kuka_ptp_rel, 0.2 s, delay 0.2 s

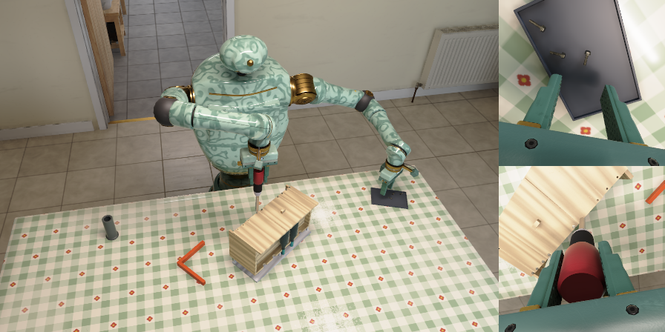R joints 128 11 -102 83 -96 106 34, 491 -16 345, 2 0 -100, 1 -100 0, 36. L joints -21 67 22 97 -142 99 3, 331 571 41, 1 0 -100, 57 -82 0, 43. Torso joints 286. Base. Camera 1487 -243 1318, -73 14 -67, 18 98 1

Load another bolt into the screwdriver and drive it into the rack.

R: PTP_REL {A1 -0.04, A2 -0.15, A3 0.01, A4 -0.12, A5 0.00, A6 -0.02, A7 0.04}
R: GRIP(0.0)
